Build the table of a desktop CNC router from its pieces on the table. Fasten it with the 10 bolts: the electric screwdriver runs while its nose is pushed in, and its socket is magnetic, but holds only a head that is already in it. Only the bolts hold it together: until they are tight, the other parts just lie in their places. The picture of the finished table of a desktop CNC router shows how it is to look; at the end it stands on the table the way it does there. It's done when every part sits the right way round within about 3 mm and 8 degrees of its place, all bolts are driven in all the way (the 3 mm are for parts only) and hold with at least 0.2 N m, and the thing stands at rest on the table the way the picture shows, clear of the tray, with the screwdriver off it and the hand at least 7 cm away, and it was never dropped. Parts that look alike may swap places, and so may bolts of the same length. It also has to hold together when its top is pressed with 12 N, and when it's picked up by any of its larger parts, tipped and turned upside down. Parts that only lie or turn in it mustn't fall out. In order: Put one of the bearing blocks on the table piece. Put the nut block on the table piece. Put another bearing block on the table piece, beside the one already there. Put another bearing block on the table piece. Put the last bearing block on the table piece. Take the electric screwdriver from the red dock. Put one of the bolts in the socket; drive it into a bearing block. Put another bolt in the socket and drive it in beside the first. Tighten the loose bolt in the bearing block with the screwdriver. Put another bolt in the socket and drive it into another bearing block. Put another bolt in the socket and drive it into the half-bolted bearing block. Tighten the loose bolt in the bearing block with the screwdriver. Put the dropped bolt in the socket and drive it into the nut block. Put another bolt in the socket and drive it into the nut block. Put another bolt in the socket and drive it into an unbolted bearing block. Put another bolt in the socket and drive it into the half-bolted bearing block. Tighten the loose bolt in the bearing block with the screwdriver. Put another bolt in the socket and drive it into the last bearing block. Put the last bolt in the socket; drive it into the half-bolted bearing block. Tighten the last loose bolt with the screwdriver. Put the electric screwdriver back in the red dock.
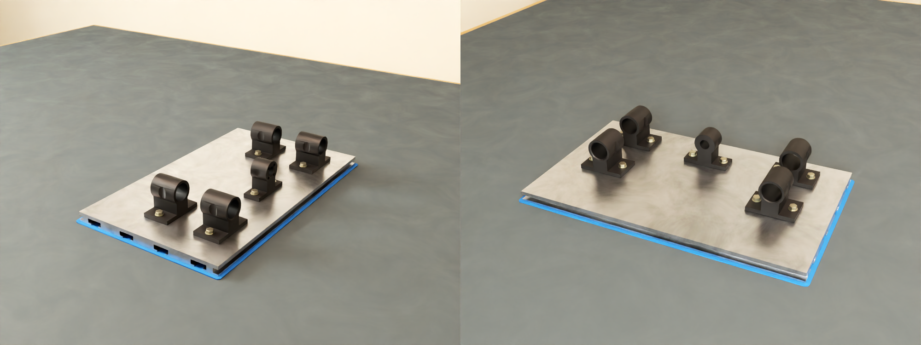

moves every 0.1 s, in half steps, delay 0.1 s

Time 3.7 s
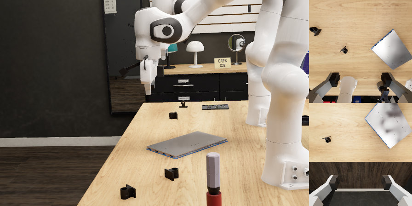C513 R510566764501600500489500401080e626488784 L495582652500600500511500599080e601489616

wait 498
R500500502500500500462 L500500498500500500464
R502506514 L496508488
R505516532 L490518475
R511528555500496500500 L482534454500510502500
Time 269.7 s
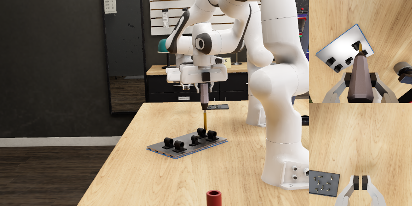C513 R542622858503589455400500492005e590497804 L551602732500600500599500513033e590494635

R582512567531486503500
R588514562531486505500
R589516558531486505500
R590522554529486505500
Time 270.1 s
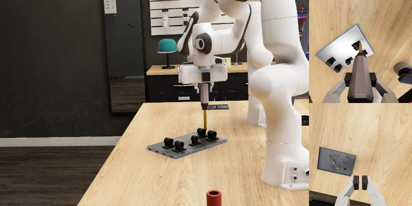C513 R557624870504596473401499483005e596495805 L551602732500600500599500513033e590494635

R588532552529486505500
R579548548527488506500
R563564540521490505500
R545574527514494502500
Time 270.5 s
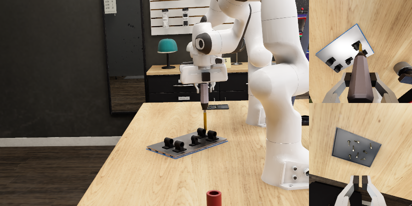C513 R577632882501600494404499472005e594497810 L551602732500600500599500513033e590494635

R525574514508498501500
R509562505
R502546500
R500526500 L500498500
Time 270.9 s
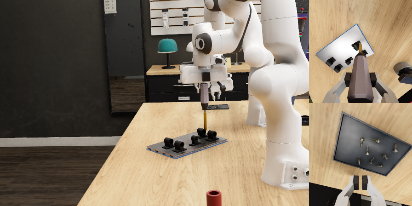C513 R582646885500600499404500470005e586505819 L551602732500600500599500513033e590494635

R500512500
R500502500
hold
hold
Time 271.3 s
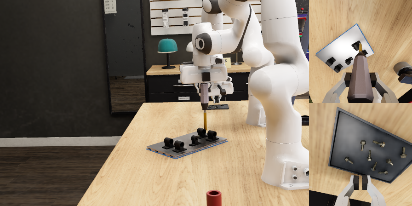C513 R582649885500600499404500471005e585506820 L551602732500600500599500513033e590494635

hold
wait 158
R502500500500498500507
R504500497500490500500 L495502497
R505498495500480500500 L493504495
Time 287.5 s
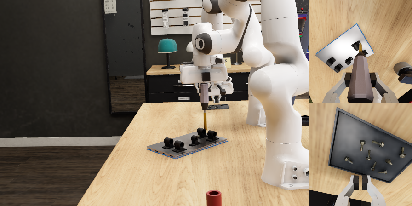C513 R582649884500600499405500470008e585506820 L551602732500600500599500513033e590494635

R509498490500466500500 L495504495
R510500488500454500500 L498502498
R514502487500446500500e515494504 L498502500
R512500488500444500500
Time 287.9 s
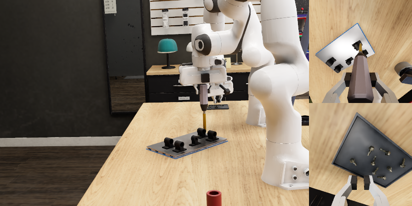C513 R584648882500600499417500444012e588504821 L550603731500600500599500513033e589494635

R512500490500450500500 L500500500
R511500492500458500500
R511500492500470500500
R507500495500482500500 L500500500
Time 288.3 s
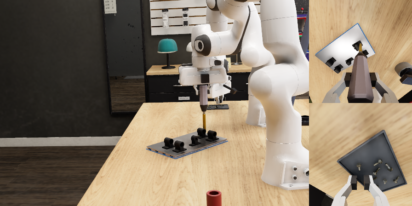C513 R586648880500600500442500419012e592503822 L550603731500600500599500513033e589494635

hold
hold
L500500500
L500502500
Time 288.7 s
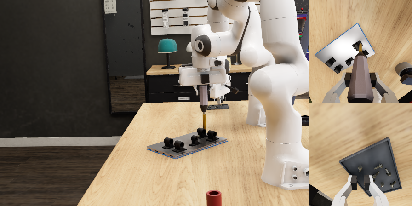C513 R587648880500600500446500416012e592503822 L550604731500600500599500513033e589494635

hold
hold
hold
hold
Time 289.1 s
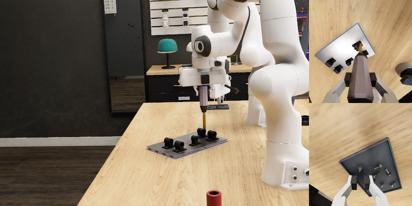C513 R587648880500600500446500416012e592503822 L550604731500600500599500513033e589494635

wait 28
R502506500500504500500 L498500502
R502510500500508500500 L498502502
R502512498
R500510500 L500502500
R500510500 L500502500
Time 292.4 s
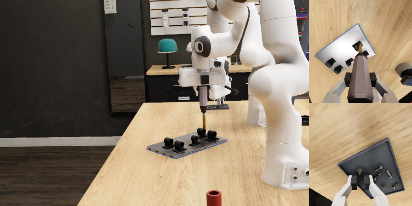C513 R587650880500600500443500418012e591504824 L550605731500600500599500513033e588494636

R498508500
R498504502 L500500500
R500504502
L500500500
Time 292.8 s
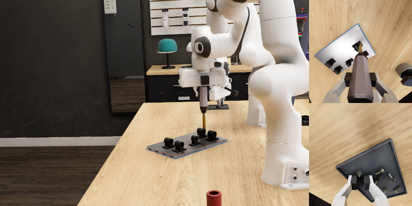C513 R587652880500600500443500418012e591505825 L550605731500600500599500513033e588495636

L500500500
L500502500
hold
hold
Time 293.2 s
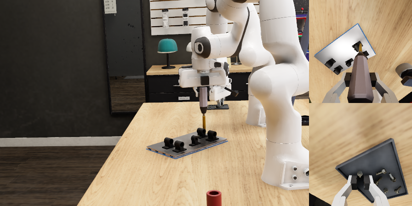C513 R587652880500600500443500418012e591505825 L550605731500600500599500513033e588495636

hold
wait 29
R500502500500502500488 L500504500
L500506500
R500500500 L500508500
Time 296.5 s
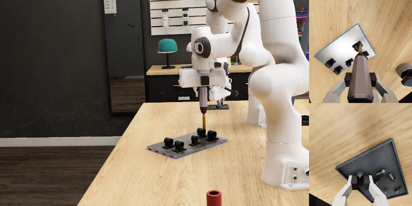C513 R587652880500600500442500418003e590506825 L550606731500600500599500513033e588495637

L500508500
L500508500
L500508500
R500494500
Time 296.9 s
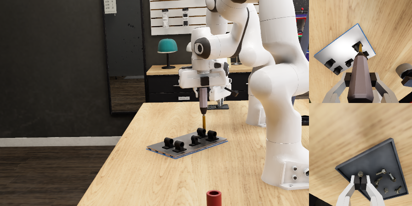C513 R587652880500600500442500418003e590505825 L549606731501600500599500513033e588495637

R500478500
R498452500
R492424499498502498500 L500508498
R478412491495508495500
